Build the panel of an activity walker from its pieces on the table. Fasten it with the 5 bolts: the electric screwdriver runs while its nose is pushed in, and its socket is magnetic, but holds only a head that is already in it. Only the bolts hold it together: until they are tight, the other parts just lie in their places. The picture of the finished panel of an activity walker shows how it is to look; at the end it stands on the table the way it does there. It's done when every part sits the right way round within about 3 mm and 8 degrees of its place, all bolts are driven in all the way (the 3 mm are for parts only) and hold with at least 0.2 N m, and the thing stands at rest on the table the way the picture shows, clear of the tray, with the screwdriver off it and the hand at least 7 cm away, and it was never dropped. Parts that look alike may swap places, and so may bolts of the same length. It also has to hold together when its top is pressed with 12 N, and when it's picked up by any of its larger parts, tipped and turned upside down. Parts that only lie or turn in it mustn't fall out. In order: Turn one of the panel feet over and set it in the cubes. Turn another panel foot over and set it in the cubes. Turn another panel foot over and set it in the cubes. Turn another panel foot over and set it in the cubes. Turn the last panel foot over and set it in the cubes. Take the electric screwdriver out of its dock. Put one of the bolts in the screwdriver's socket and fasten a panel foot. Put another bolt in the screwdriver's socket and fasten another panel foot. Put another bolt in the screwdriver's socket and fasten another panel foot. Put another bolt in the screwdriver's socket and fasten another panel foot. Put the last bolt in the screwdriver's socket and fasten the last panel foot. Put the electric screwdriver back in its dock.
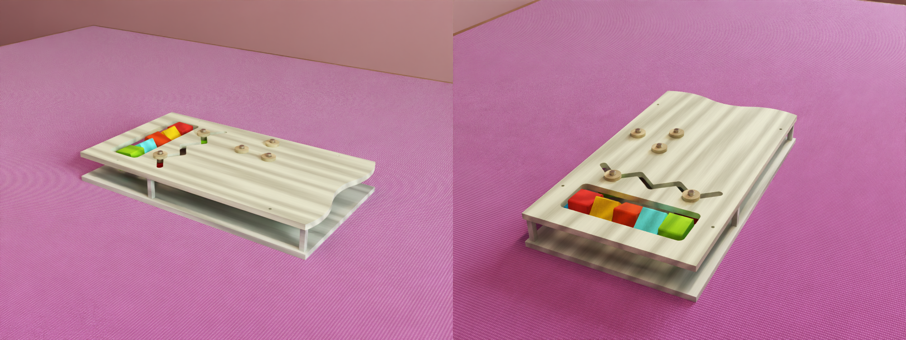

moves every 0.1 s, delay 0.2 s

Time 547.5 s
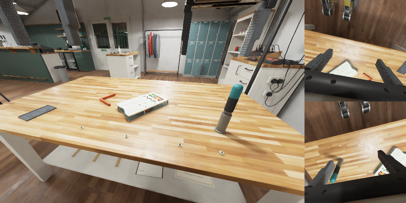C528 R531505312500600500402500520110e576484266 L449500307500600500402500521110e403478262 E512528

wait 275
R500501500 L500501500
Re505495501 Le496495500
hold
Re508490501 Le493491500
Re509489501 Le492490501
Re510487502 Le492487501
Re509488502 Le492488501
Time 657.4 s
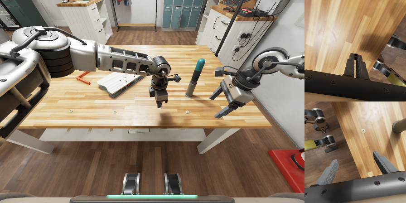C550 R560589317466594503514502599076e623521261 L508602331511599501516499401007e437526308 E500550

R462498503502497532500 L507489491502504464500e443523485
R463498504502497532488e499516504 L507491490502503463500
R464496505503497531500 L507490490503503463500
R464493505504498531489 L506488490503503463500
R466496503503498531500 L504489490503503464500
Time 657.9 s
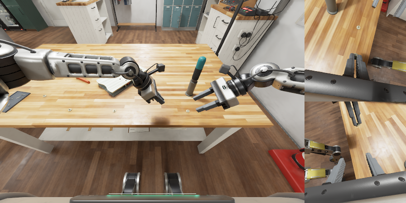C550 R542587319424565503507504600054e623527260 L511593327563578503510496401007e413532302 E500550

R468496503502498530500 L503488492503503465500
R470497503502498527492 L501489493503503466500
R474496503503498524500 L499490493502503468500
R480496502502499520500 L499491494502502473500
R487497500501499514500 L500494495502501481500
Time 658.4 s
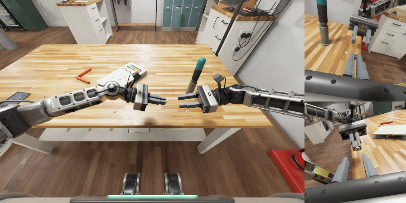C550 R525585321402518501502501600035e619541268 L513586323597525501502498400007e400562284 E500550

R493499499501500508500 L501497496501501489500
L500498498500501495500
R499500500500500500503
hold
R500500500500500500496
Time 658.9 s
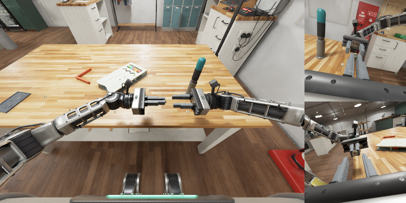C550 R520584321400500501501500600036e615550271 L512584321600500500500500400007e404579273 E500550

hold
hold
hold
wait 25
R499500500500500500503
R495499500
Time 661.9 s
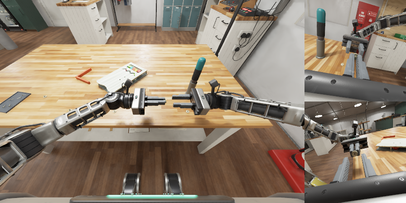C550 R520584321400500501501500600032e615550271 L512584321600500499499500400007e404579273 E500550

R490499500500499500492
R487499500
R486499500500500500500
R488500499
R491501499500500500496
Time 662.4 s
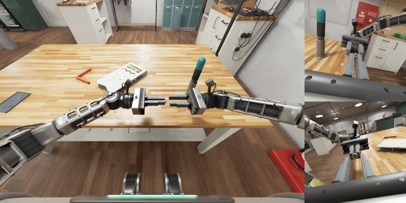C550 R515583321400500500500500600027e613551273 L512584321600500499499500400007e404579273 E500550

R495500499
R497500499
R499500500
hold
R501500500500500500477
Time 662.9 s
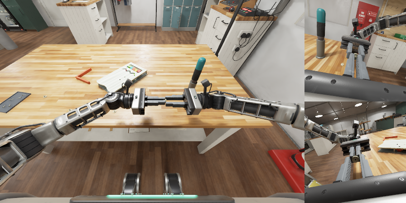C550 R512583321400500500500500600023e612552274 L512584321600500499499500400007e404579273 E500550

hold
R500500500
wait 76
L500500500500500500514
L500500500500500500511
hold
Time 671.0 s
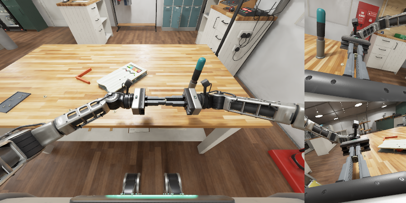C550 R512583321400500500500500600016e612552274 L512584321600500499499500400011e404579273 E500550

hold
R503500500 L498500500
R508500500 L493500500
R516501500500501496500 L484500500
R525503501499501490500 L472501500500500501500
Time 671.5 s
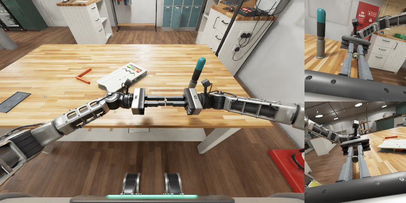C550 R514583321400500500500500600016e613552273 L511584321600500499499500400018e403578272 E500550

R529506502498501482500 L462502500500500505503
R527510504497502472500 L455504502499499513500
R525512504497503464500e508456498 L454508504498498522504
R526512504497503462500 L457512504497498530500
R528513505497503462500 L459513503497498535503
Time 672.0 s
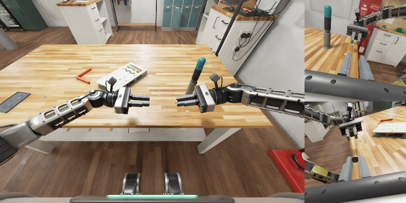C550 R527588322408539503504503600016e619537269 L491587322598519501501498400025e389567268 E500550

R528514505496503462500 L459513503497497537500
R529511506496504461500e488470515 L457510503497496537504
R530510505497504461500e485479518 L457509503497496537500
R530508505497504462500e482484521 L456509504496497537504
R528504505497503465500 L455507506496497537500
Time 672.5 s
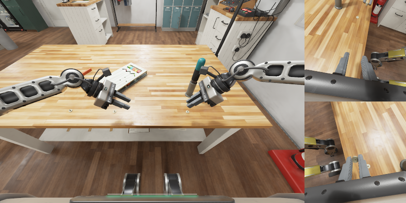C550 R541593324449586503512503599016e617520273 L470591323570571503508496400032e381547271 E500550

R523503504497502470500e478487522 L456508505496497537503
R516501503498502479500 L461505504497497534500
R509500501499501489500 L469504502498498527500
R503500500500500496500 L479502501498499519500e509491512
L489502500498499511500
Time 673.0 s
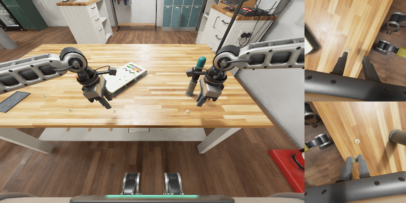C550 R553594326499600501518500598016e606512284 L446594326510600501517499401039e385537280 E500550

L496501500
R500501499 L499501499500500501504
hold
L501500500500500500497
hold
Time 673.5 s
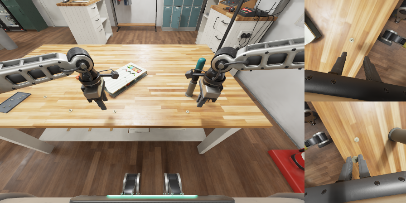C550 R553596326500600501517499598016e606513284 L443596326500600500518500402043e387537282 E500550

hold
hold
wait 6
R499500501 L499500499 B500500505
R495500503500499500500 L495500498500499500500 B500500514
R489500505500497499500 L489500495500497500500 B500500525
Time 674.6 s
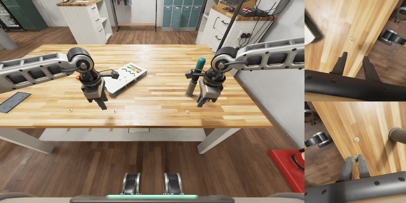C550 R553596326499600501517499598016e606513284 L443596326500600500518500402040e387537282 E500550

R485499507500496499500 L485500492500496500500 B500500535
R484499507500496500500 L484500491500496500500 B500500544
R484500507500496500500 L485500491500496500500 B500500552
R484500507500496500500 L486500491500496500500 B500500560
R485500506500496500500 L487500491500496500500 B500500566
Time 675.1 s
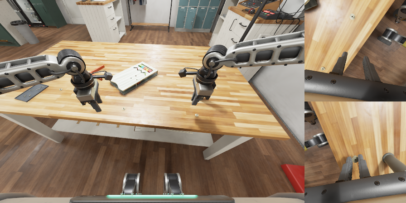C550 R547596329500600500512500599016e602512287 L437596322499600500523500403040e384536279 E500550

R487500505500496500500 L488500492500497500500 B500500572
R489500504500497500500 L490500493500497500500 B500500576
R491500504500498500500 L492501495 B500500579
R493500503501498501500 L494500496499498500500 B500500580
R495500501 L496500497 B500500581
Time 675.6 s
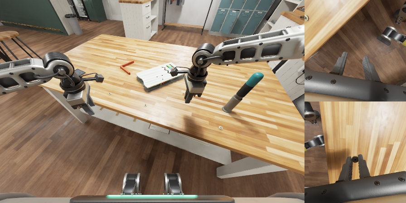C550 R540596332500600500505500600016e597513291 L431596318500600500530500405040e380536273 E500550

R497500500500499500500 L498500498 B500500580
R500500500 B500500578
R503500499500501500500 L502500501 B500500574
R506500498 L505500503500501500500 B500500569
R508500498500502500500 L507499505500502500500 B500500562
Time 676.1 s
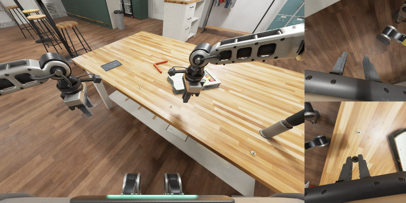C550 R538596332500600500504500600016e594513294 L430596317500600499531499405040e378535268 E500550

R509500497500503500500 L508499506500503500500 B500500555
R511500496500503500500 L510500507500503500500 B500500548
R513499495500503500500 L512500508500503500500 B500500539
R515500494500504500500 L513500509500504501500 B500500529
R516500493500504500500 L515500509500504500500 B500500519
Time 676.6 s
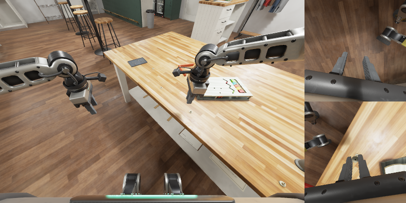C550 R544595331500600500509500600016e598513291 L434596321500600499526499403040e381536273 E500550

R517500492500504500500 L516500509500504500500
R517500492500505500500 L516500509501504500500 B505500502
R514500493500504500500 L514500508501504500500 B515500499
R509501497 L509501506500503500500 B528500500
R504501499499501500500 L504501504 B540500500
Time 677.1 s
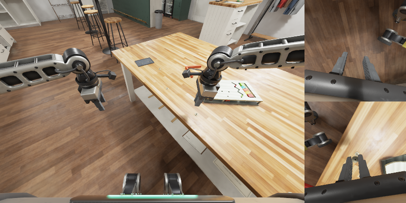C550 R552595327500600501516499599016e605514286 L442596326500600500519500402040e386537281 E500550

B550500500
B557500499
B562500499
R501501500 B564500500
R500501500 B564500500
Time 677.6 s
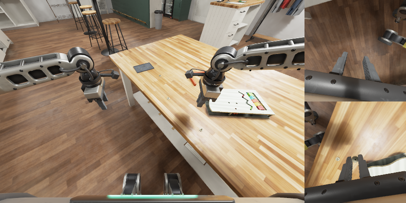C550 R553595326500600500517500598016e606514285 L443596326499600500518500402040e387537282 E500550

R500500500 B561500499
L501500500 B556500499
B548500500
L500500499 B538500500
B527500500
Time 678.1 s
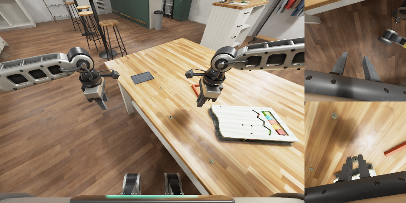C550 R553596326500600500517500598016e606514284 L444596326500600500518500402040e387537282 E500550

B514500500
L501499500 B504500497
R504499497501501500500 L504499501500501500500 B499500487
R511500494501503500500 L510499505500503500500 B499500473
R517501491500505500500 L517500508500505500500 B500500460
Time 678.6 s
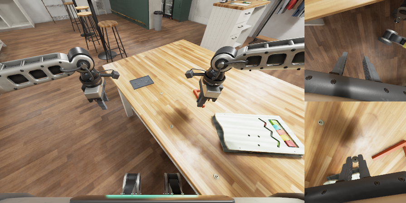C550 R553595326500600500517500598016e606514285 L444596326500600500518500402040e387538282 E500550

R520501488500506500500 L521500510500506500500 B501500448
R519500488500505500500 L521500509500505500500 B501500439
R517500489500505500500e512500484 L519499508500505500500 B501500431
R514500491499504500500 L516500506501504500500 B500500427
R510500493499503500500 L512500504501503500500 B500500425
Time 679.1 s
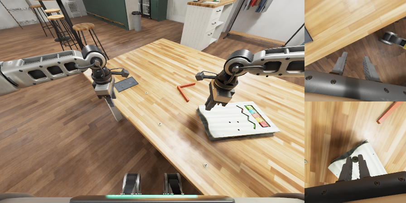C550 R563596320500600501527499596016e614515275 L454596331500600499508499400040e395539290 E500550

R506500495 L507500502 B500500426
L502500501 B500500429
R498500502 L497500499 B500500436
R493499505500498500500 L492500497500498500500 B500500445
R488499508500496500500 L487500495500497500500 B500500456
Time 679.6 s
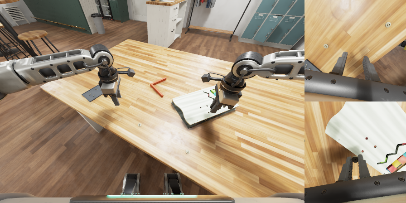C550 R566596318500600500530500595016e616515273 L457596332499600500505500400040e397539292 E500550

R485500510500496500500 L483500494500496500500 B500500469
R482500511500495500500 L480500492500495500500e484495487 B500500482
R479500512500494499500e483496519 L478500490500494500500
R480500511500495499500 L479500490500494500500
R485499509501496500500 L484500493500496500500
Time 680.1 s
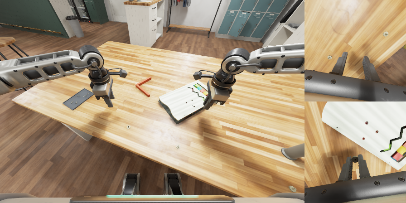C550 R557595324500600500521500598016e609513281 L448595328499600500513500401040e390536286 E500550

R492500504 L492501496500498500500
R497500502 L497500498
hold
hold
hold
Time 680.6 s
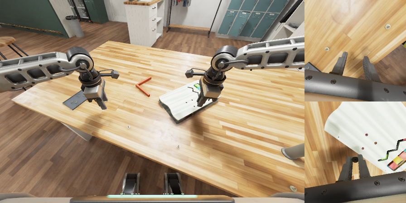C550 R553595326500600501518499598016e606513284 L443595326499600500517500401040e387536282 E500550

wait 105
R499500501 L501500499
R498501504 L504500497
R495502509 L510501493500500500503
R489503516 L519502487
R485505523 L527503482500500500494
R485507525 L534504476
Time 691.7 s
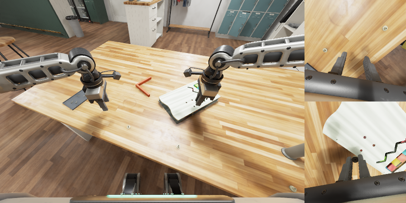C550 R551596330500600500518500598016e603513288 L448596323499600500517500401043e388537283 E500550

R488510522 L538506473
R492513515 L535510474
R496514509 L529514479
R498513504 L519519486
R499510501 L510522493
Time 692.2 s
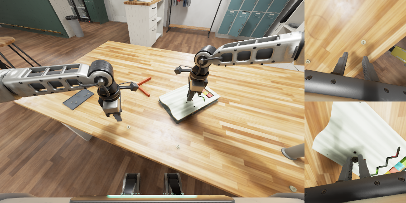C550 R545601340500600500518500598016e594518295 L465600310499600500517500401037e397541291 E500550

R500506500 L504519498
R500502500 L502513499
L501507500
hold
L500500500
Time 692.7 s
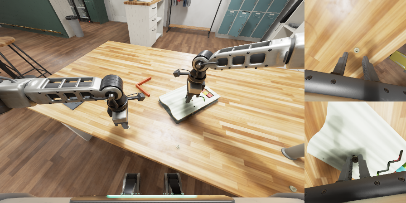C550 R545604340500600501518499598016e594519296 L468609308499600500517500402037e399546291 E500550

hold
L500500500
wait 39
R501501499503500499500
R501502498507500499500
R501503498510500499500
R500503499510500498500
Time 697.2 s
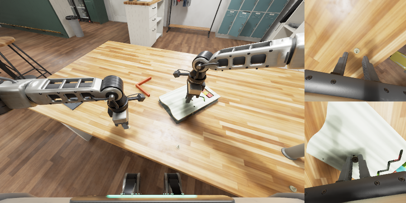C550 R545605339501600505518495598016e595518295 L468609308499600500517500401037e399546291 E500550

R500503500508500498500
R500503499505500499500e503504498
R500503499 Le500497500
R499502499e502505499
R499501499 Le500498500
